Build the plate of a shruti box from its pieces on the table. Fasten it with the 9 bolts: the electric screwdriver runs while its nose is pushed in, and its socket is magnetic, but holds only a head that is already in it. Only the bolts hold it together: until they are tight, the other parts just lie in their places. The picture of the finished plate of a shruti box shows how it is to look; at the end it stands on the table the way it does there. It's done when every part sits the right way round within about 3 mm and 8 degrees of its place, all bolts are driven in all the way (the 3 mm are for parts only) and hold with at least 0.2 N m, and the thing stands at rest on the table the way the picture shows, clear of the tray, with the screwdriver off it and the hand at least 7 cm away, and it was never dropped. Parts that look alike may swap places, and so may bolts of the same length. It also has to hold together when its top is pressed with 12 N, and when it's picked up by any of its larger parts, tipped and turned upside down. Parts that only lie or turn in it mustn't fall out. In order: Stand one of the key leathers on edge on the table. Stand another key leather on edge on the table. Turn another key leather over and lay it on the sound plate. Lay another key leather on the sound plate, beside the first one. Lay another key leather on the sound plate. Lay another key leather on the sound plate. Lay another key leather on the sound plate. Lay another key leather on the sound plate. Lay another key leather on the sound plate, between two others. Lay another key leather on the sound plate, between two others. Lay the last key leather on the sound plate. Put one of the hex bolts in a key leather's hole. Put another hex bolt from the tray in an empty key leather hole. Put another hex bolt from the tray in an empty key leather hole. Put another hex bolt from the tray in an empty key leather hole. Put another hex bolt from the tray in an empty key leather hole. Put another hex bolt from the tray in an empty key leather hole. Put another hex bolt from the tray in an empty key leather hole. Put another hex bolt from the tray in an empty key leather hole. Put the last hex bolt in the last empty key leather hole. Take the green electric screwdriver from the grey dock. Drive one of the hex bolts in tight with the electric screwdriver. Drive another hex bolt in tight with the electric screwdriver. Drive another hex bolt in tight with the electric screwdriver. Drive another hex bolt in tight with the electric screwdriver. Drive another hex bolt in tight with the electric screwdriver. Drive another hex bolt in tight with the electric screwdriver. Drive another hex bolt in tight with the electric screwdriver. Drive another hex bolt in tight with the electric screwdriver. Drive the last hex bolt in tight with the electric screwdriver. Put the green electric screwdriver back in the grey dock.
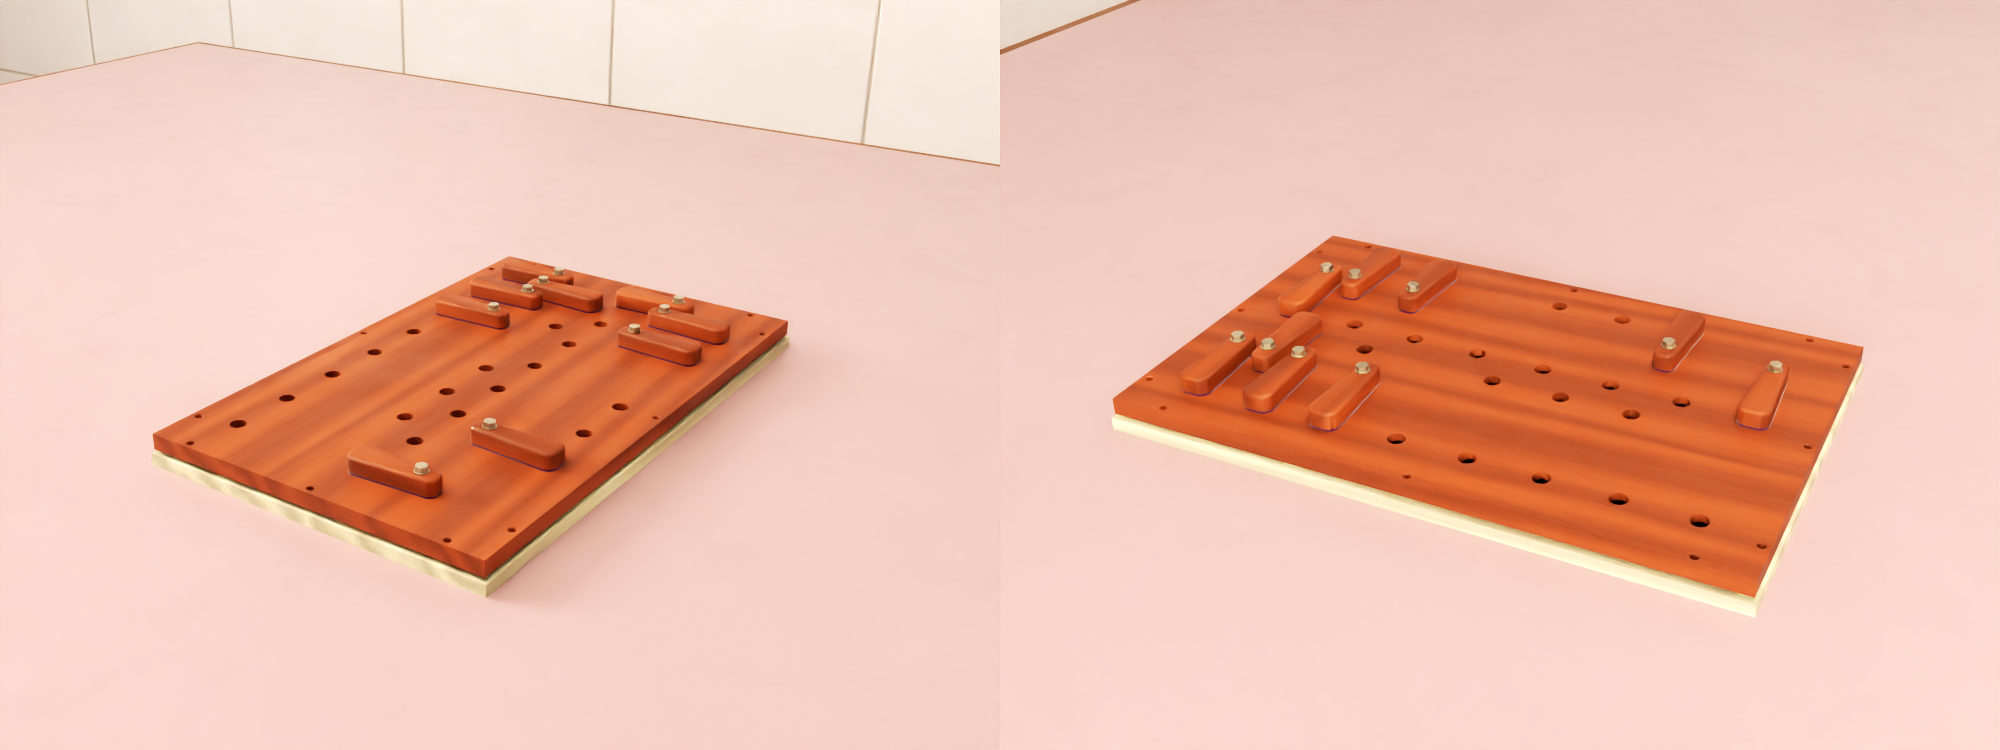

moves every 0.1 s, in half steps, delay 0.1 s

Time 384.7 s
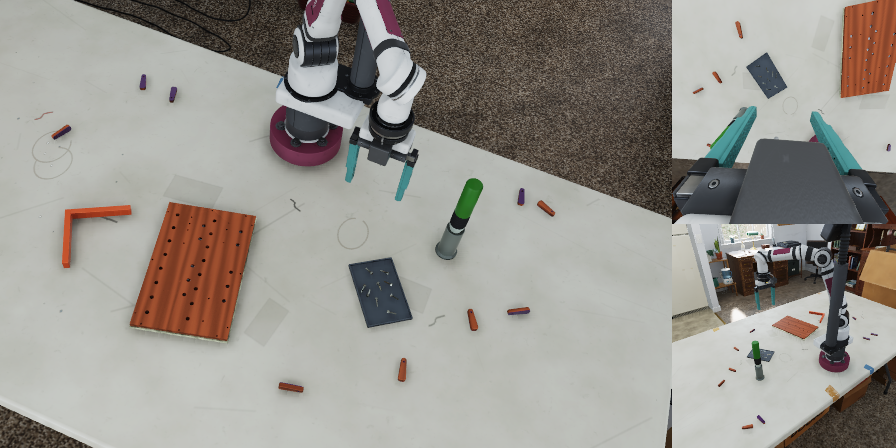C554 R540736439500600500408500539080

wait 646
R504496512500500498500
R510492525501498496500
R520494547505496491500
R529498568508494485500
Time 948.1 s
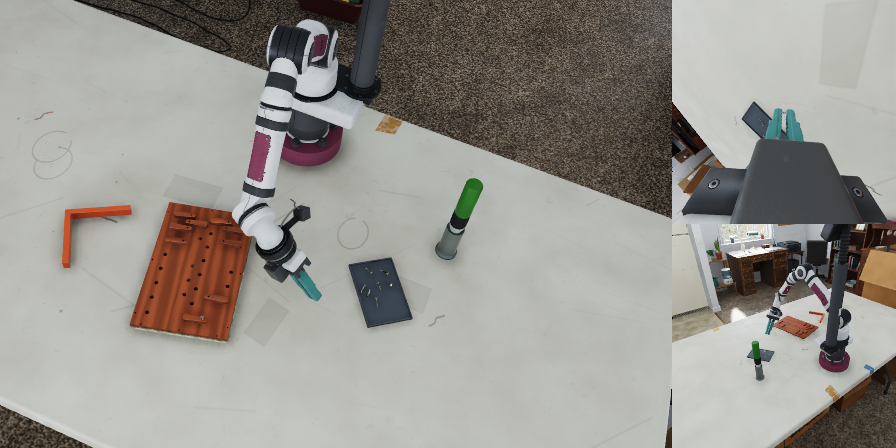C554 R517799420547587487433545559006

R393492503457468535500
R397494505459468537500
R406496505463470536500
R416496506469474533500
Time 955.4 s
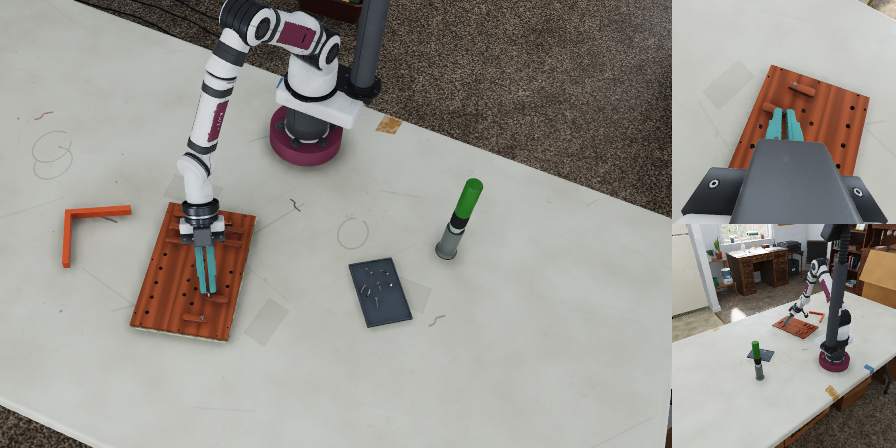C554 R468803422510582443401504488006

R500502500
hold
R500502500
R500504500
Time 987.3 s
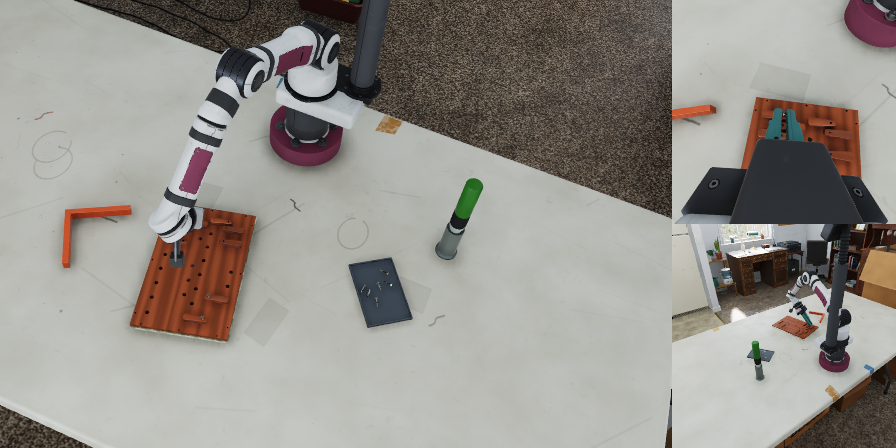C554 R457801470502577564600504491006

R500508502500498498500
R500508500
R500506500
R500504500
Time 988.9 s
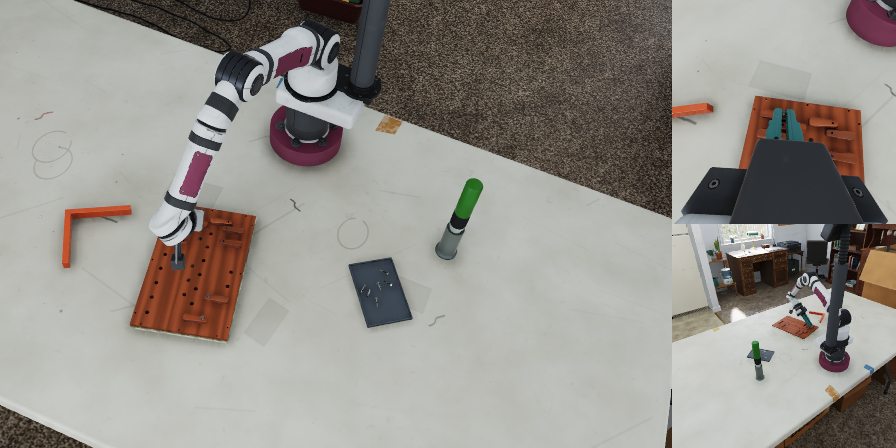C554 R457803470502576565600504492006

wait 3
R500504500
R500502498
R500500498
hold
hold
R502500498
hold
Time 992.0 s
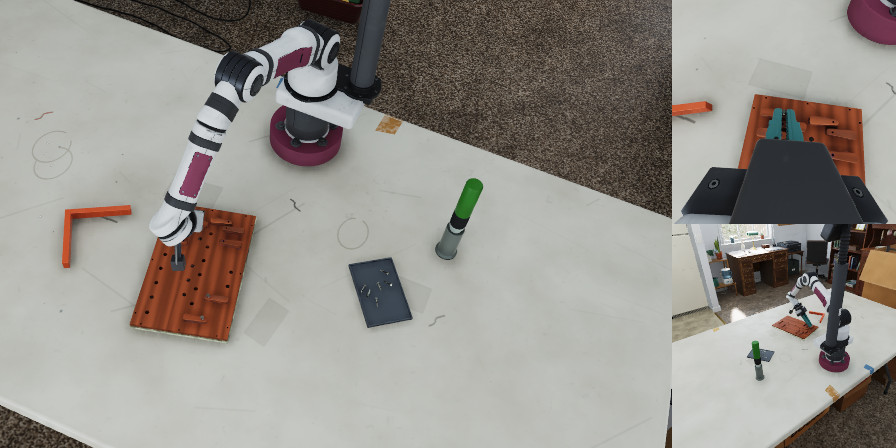C554 R457804470502577564600504492006

R500506502
hold
R500504500
hold
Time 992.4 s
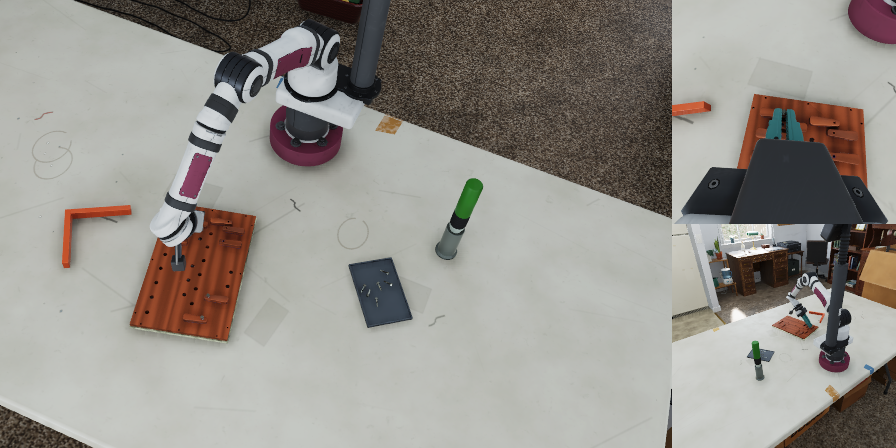C554 R457805470502577564600504492006

hold
R500500500
R500502500500500500514
R500502500500500500504
R500500500
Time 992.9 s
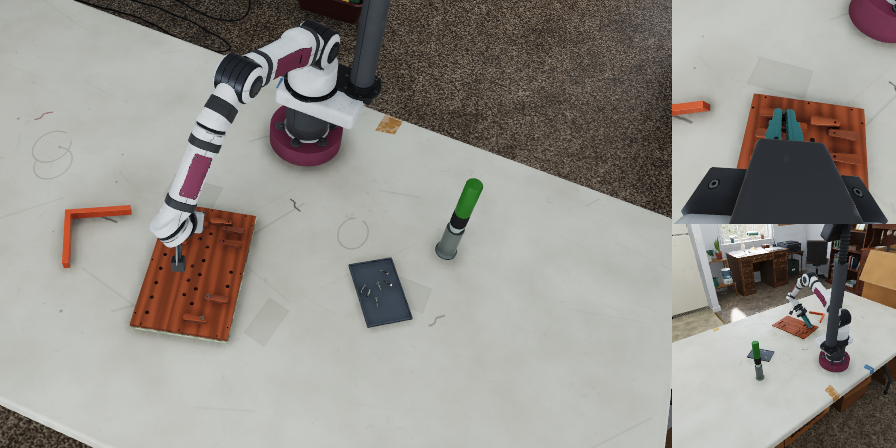C554 R457805470502577564600504492006

hold
hold
hold
hold
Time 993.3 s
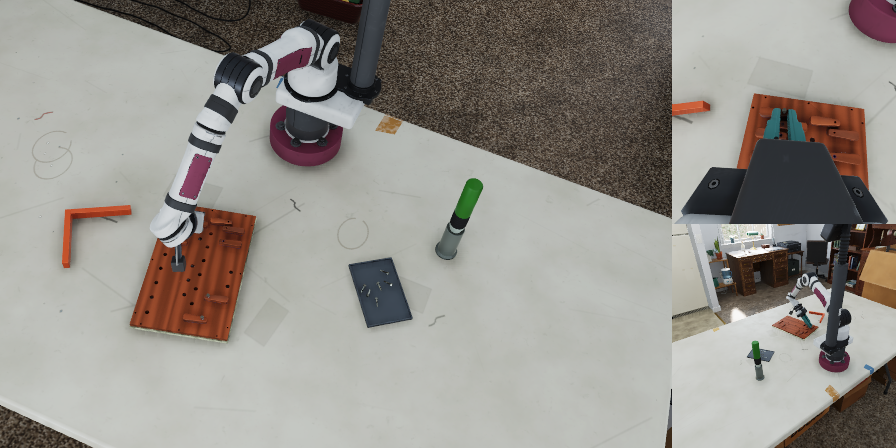C554 R457805470502577564600504492010

hold
hold
hold
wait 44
R500494500
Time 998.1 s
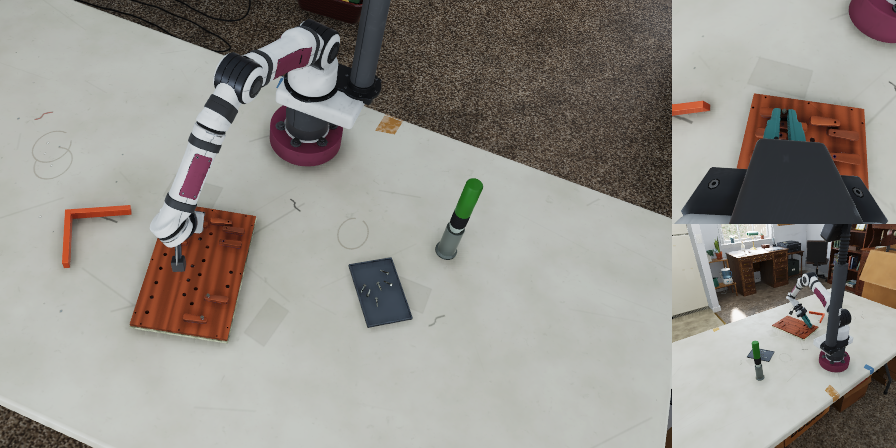C554 R457805470502577564600504492010

R500480500
R509470494495498497500
R530466483484496490500
R556472469473494484500
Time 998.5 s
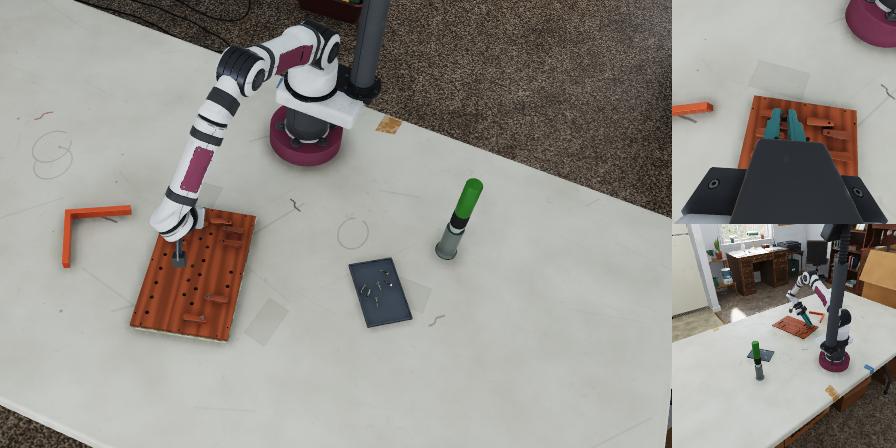C554 R457802469503578563600503493010

R578482455462492480500
R591490451456490477510
R597496450451488476500
R597500452451488476500
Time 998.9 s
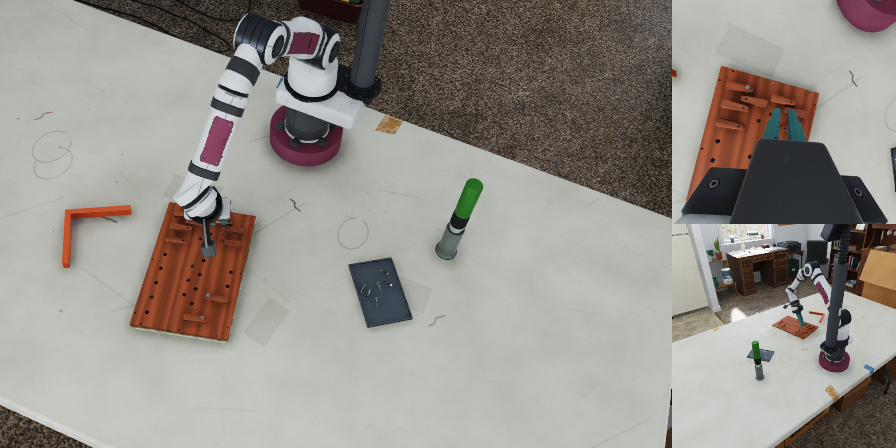C554 R475798460511591539599487502014

R600502453450488478500
R600502457450488478500
R601502459450488480500
R595502462453490483500
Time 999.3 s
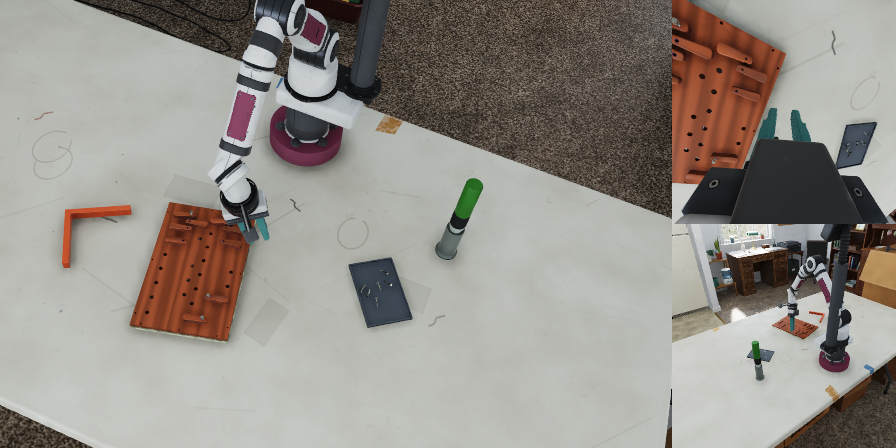C554 R496798451523597507595476519020

R584500468459490486500
R573500476464492488500
R564502479468492489500
R554502483472494490500
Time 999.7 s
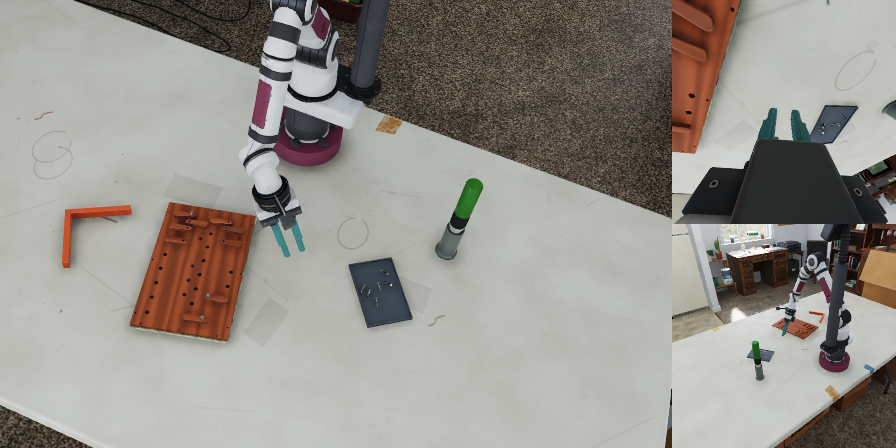C554 R513799445532593482591475532020

R550502486474494492500
R548504486475494494500
R546504486477496496500
R544504487477496496500
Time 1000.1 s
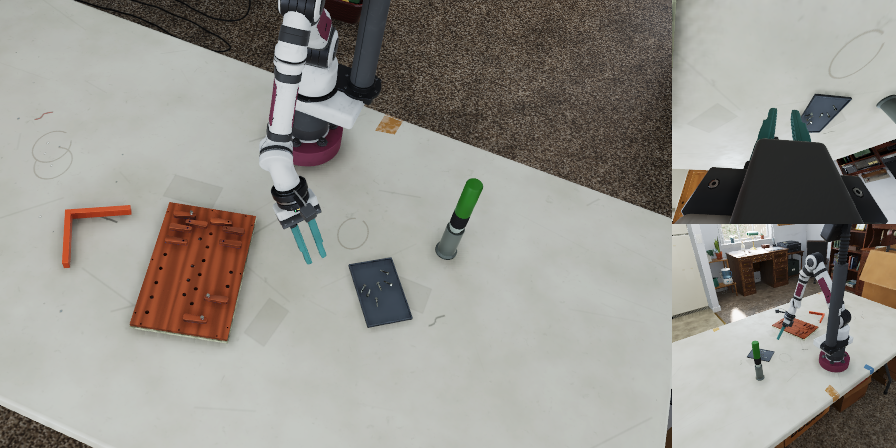C554 R523799442537587467589478540020

R547504488477494496500
R551504488475494494500
R555504487473494494500
R561506486469494495500
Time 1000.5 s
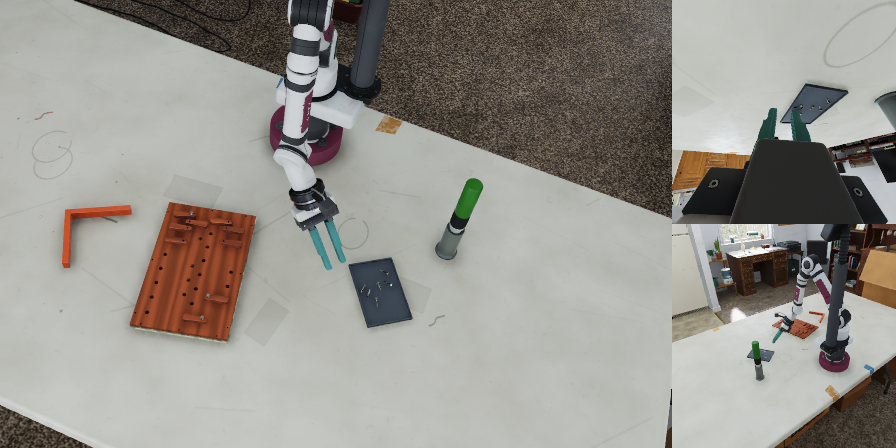C554 R534800439541579455587482547020

R571510486465494496500
R575514488463494496500
R573516488463496496500
R562520492469496497500
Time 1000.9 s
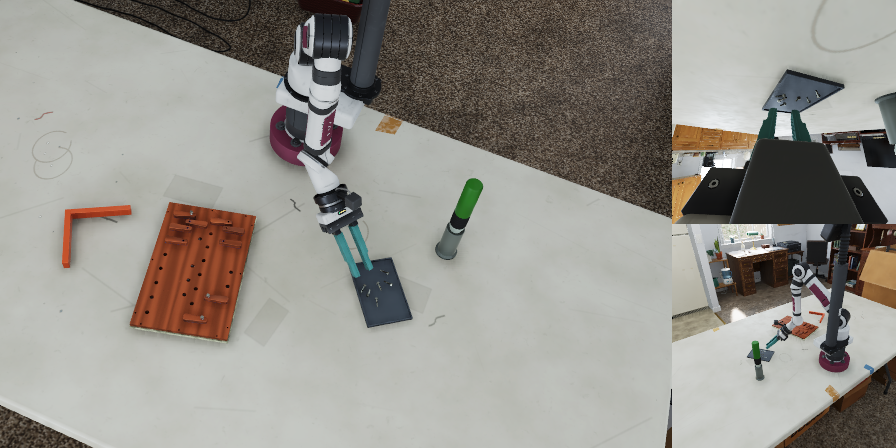C554 R548803436545565439584493554020

R540524496477498498500
R522520496488498498500
R508510499
hold
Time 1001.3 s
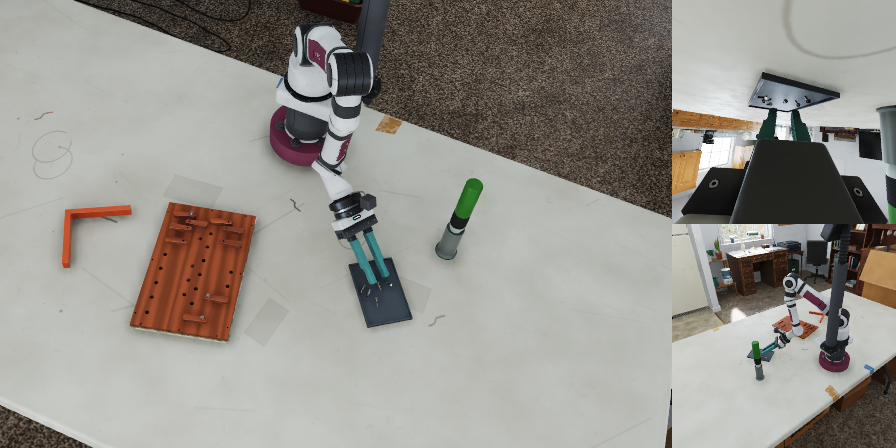C554 R556807435546556431583499555020

hold
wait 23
R500502500500500500490
hold
R500506500
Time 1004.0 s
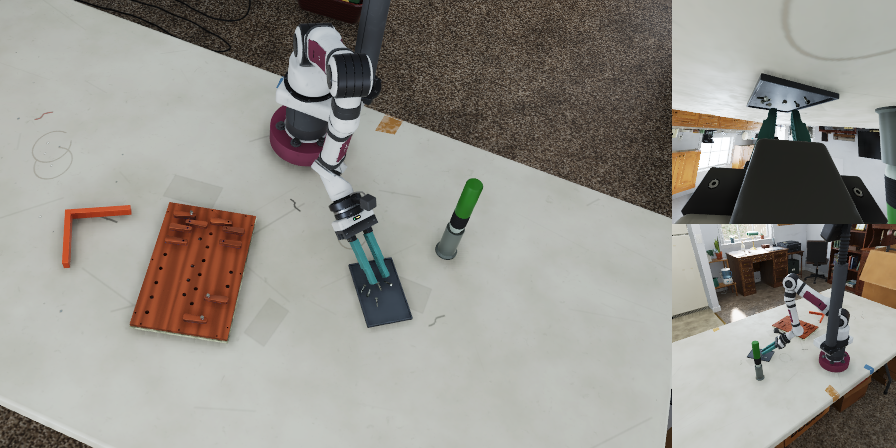C554 R556807435547556431583499556016

R500508498500502500500
R498510498
R498512498
R498512498
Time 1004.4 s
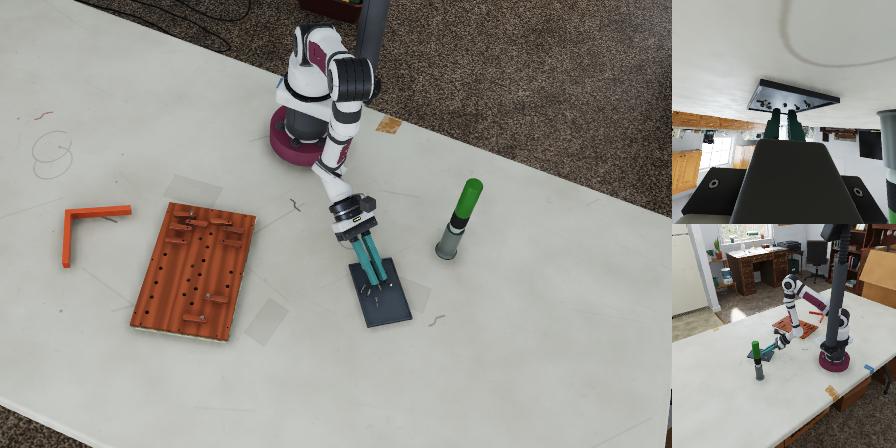C554 R556808435546556431584499555010

R500508500500502500500
R500506500
hold
R500504500
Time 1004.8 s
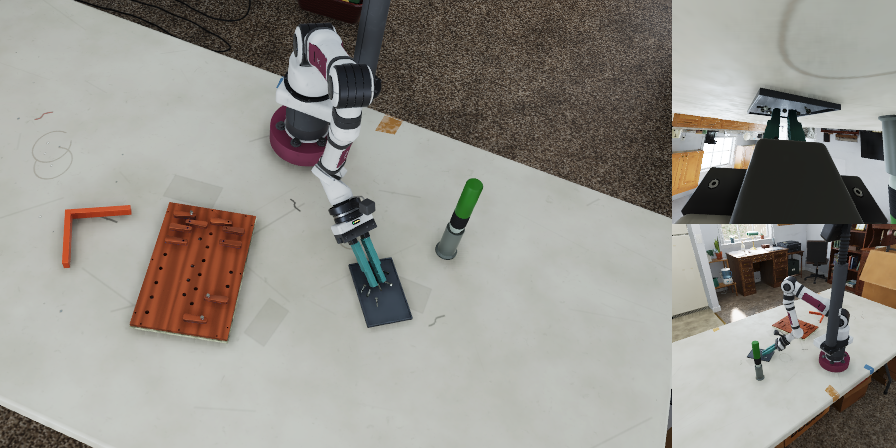C554 R556810435546556431584499554010

R500504500500500500490
hold
hold
hold
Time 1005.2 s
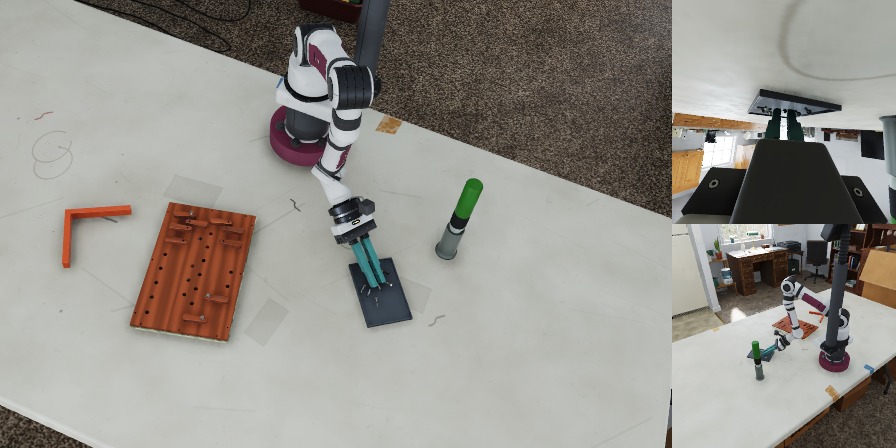C554 R555810435546555430584499554006

hold
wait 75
R498494502
R496482503504500501500
R480470503512500500500
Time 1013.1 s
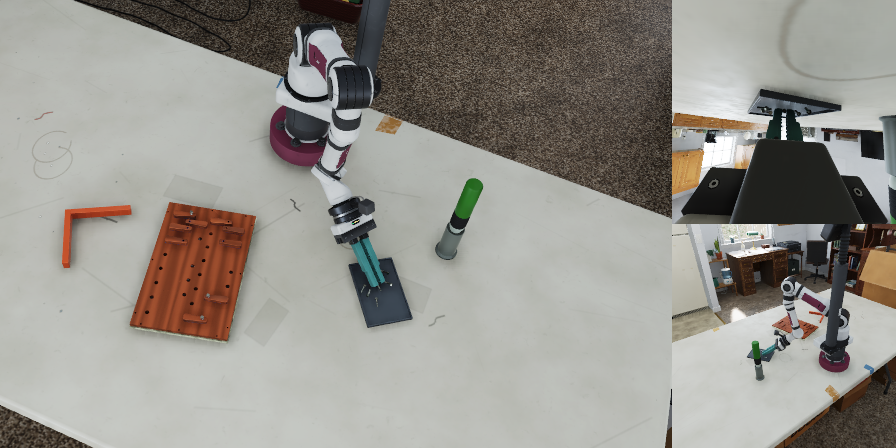C554 R555810435546555430584499554006

R459466509522504496500
R437468514532506497500
R426476518540508497500
R424484520540510499500
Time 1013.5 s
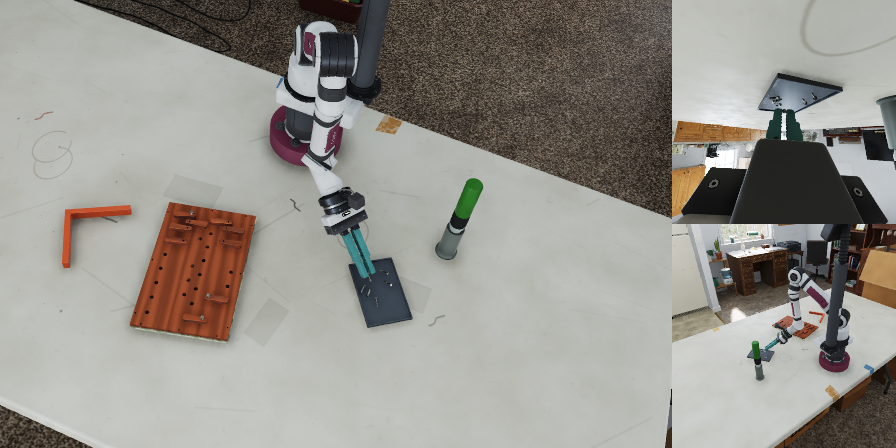C554 R548803437545564438585490552006

R430490520536510500500
R438492516533508501500
R444494515529508501500
R450494514527508502500
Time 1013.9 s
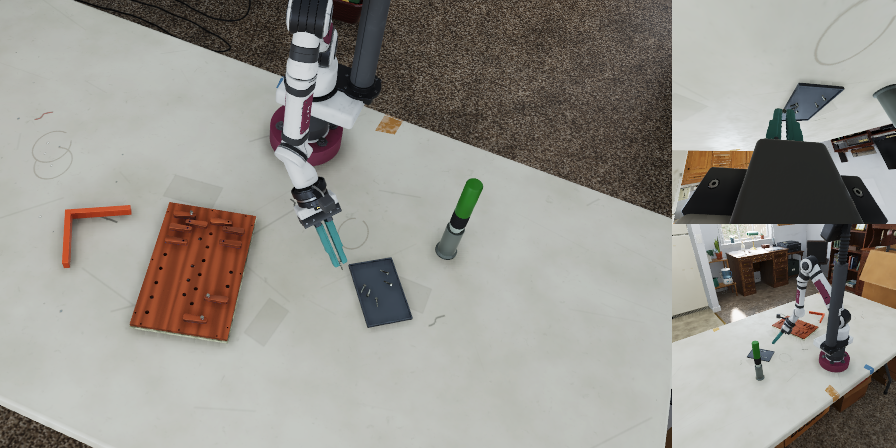C554 R535801441543577452587478543006

R454494514527508502500
R454494514527508504500
R452494516527508504500
R452494518527508504500
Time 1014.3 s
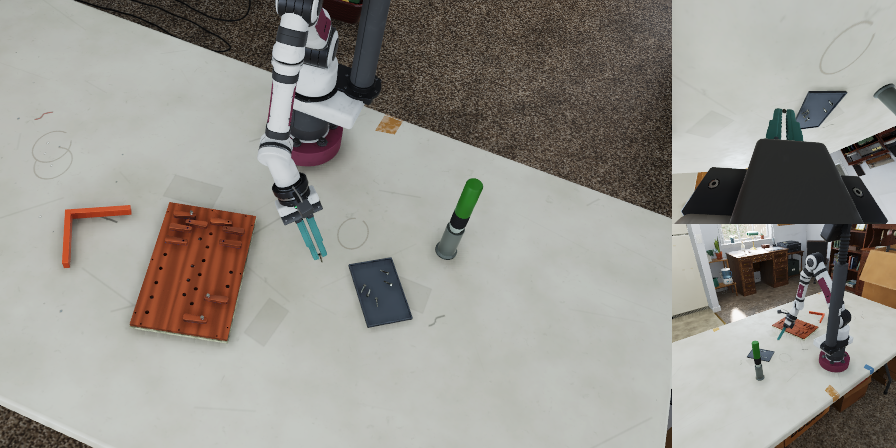C554 R523799444540586467590470532006

R451496520527510504500
R445496523531512505500
R437496526535512506500
R427496534544514507500
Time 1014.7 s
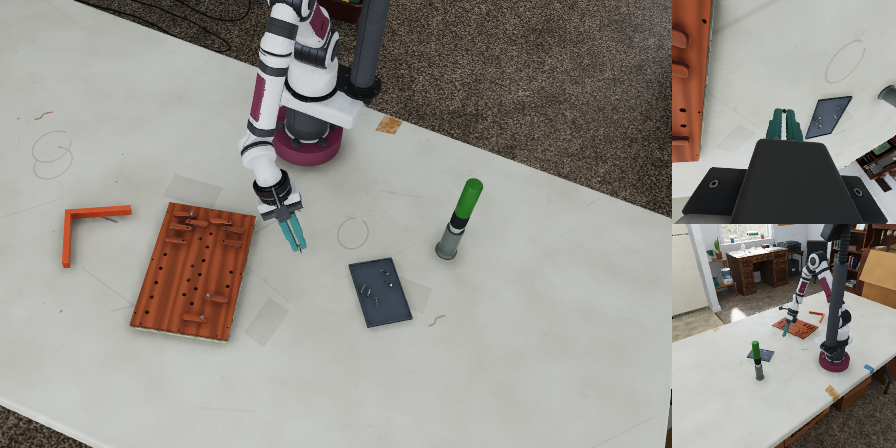C554 R512798448536591482593467519006

R415494540548516510500
R406494546553518514500
R401498551557520517500
R405504552556520519500
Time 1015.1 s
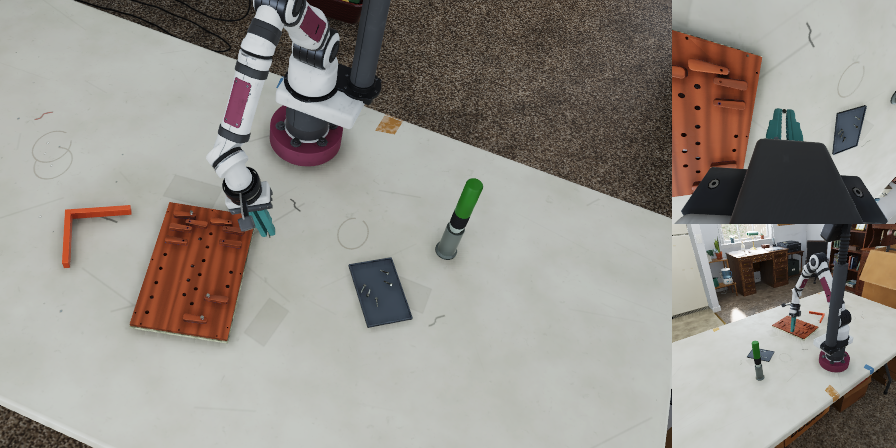C554 R498796454531595504595469501006

R415512548550518522500
R439520536537512518500
R465528522522506511500
R485524510511502504500
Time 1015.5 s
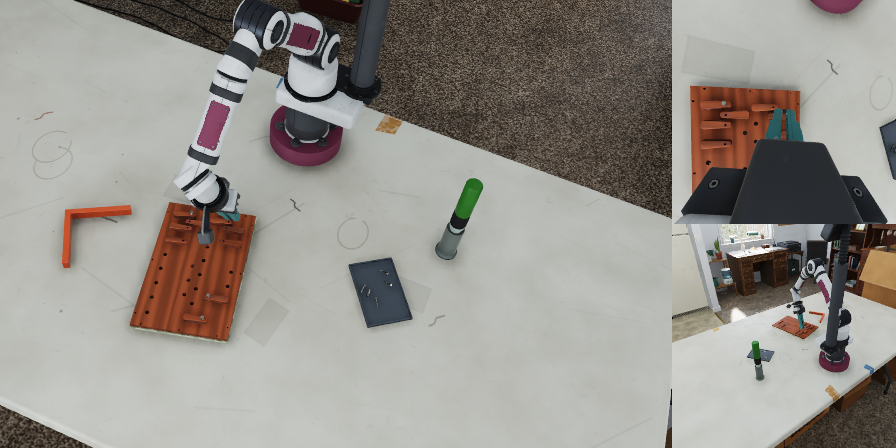C554 R478798465521591537597486478006

hold
hold
hold
hold
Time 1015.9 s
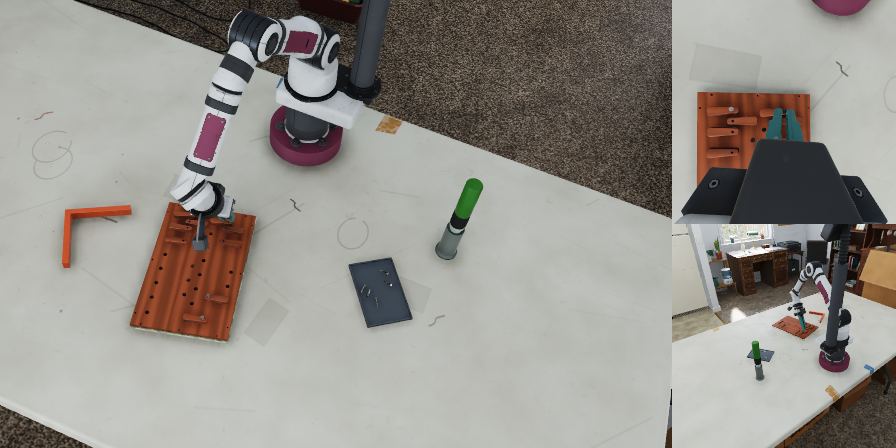C554 R476801466520589541597489477006

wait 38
R500504500500506502500
R498508500501508504500
R498506500501506504500
R500504500
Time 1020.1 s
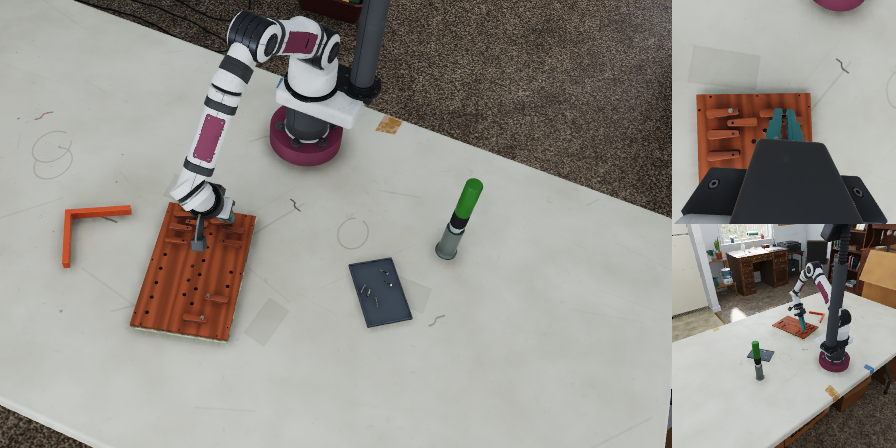C554 R476802466520589540596491473006

hold
R500502500
R500502500
R500502500
